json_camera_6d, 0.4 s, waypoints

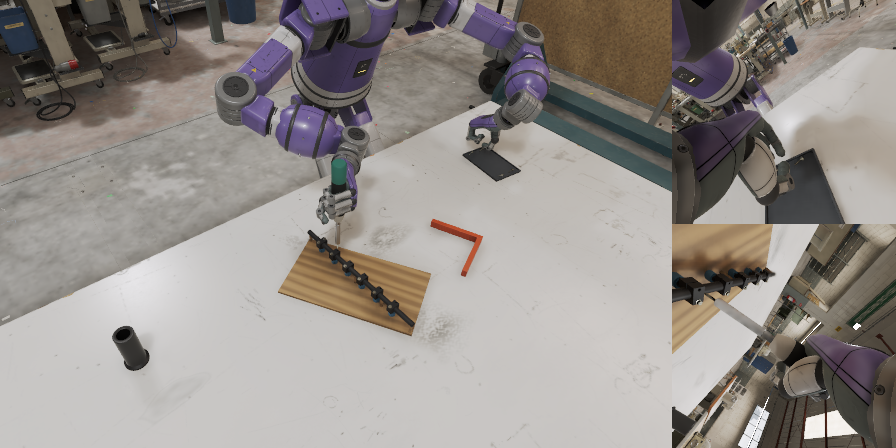R -45 -23 950, -77 46 -44, 64 56 -53, 0, tips 35 64 103, 20 37 68, 6 37 68, -9 34 61. L 438 -236 1424, -2 71 71, 61 57 -55, 2, tips 17 -34 106, 18 -60 108, 6 -44 74, -10 -40 66. Base. Camera 1596, 1 -72 -69
{"right": {"position": [-0.045, -0.023, 0.950], "rotation": [-0.001, 0.688, 0.726, 0.636, 0.561, -0.530], "gripper": 0.000, "thumb": [0.035, 0.064, 0.103], "index": [0.020, 0.037, 0.068], "middle": [0.006, 0.037, 0.068], "ring": [-0.009, 0.034, 0.061]}, "left": {"position": [0.438, -0.236, 1.424], "rotation": [0.791, -0.424, 0.441, 0.612, 0.567, -0.551], "gripper": 0.002, "thumb": [0.017, -0.034, 0.106], "index": [0.018, -0.060, 0.108], "middle": [0.006, -0.044, 0.074], "ring": [-0.010, -0.040, 0.066]}, "base": [0.000, 0.000, 0.000]}

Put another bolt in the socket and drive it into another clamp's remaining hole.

{"right": {"position": [-0.045, -0.020, 0.952], "rotation": [0.004, 0.686, 0.728, 0.636, 0.560, -0.531], "gripper": 0.000, "thumb": [0.034, 0.064, 0.102], "index": [0.022, 0.046, 0.057], "middle": [0.005, 0.045, 0.060], "ring": [-0.010, 0.044, 0.054]}, "left": {"position": [0.438, -0.236, 1.424], "rotation": [0.788, -0.428, 0.442, 0.615, 0.566, -0.549], "gripper": 0.002, "thumb": [0.017, -0.035, 0.106], "index": [0.018, -0.059, 0.108], "middle": [0.006, -0.044, 0.075], "ring": [-0.010, -0.040, 0.065]}, "base": [0.000, -0.001, 0.001]}
